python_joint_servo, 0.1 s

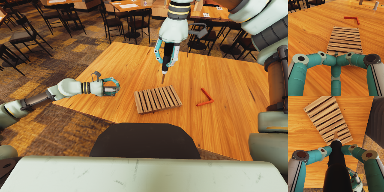R joints 106 24 -77 97 -123 136 70, 459 -86 353, 0 1 -100, -73 69 1, 23, tips 0 -18 146, 17 10 147, -19 10 147. L joints 45 67 -61 118 -68 30 -121, 461 150 175, 34 -88 -34, -73 -47 49, 0, tips 0 8 132, 7 -4 132, -7 -4 132. Torso joints 331. Base. Camera 99 3 596, 58 1 -81, 2 -100 0
right.servo_j([1.858, 0.424, -1.340, 1.697, -2.139, 2.366, 1.224])
right.gripper.move(0.023)
right.move_thumb(0.000, -0.018, 0.146)
right.move_index(0.017, 0.010, 0.147)
right.move_middle(-0.019, 0.010, 0.147)
left.servo_j([0.787, 1.165, -1.063, 2.065, -1.196, 0.527, -2.104])
left.gripper.move(0.000)
left.move_thumb(0.000, 0.008, 0.132)
left.move_index(0.007, -0.004, 0.132)
left.move_middle(-0.007, -0.004, 0.132)
torso.move(0.331)
base.move(0.000, 0.000, 0.000)

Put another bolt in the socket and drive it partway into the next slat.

right.servo_j([1.869, 0.255, -1.321, 1.573, -2.163, 2.370, 1.357])
right.gripper.move(0.008)
right.move_thumb(0.000, 0.000, 0.136)
right.move_index(-0.011, -0.003, 0.128)
right.move_middle(0.009, -0.004, 0.129)
left.servo_j([0.551, 1.009, -0.795, 1.955, -0.928, 0.626, -2.529])
left.move_thumb(0.000, 0.005, 0.130)
left.move_index(0.003, -0.001, 0.129)
left.move_middle(-0.003, -0.001, 0.129)
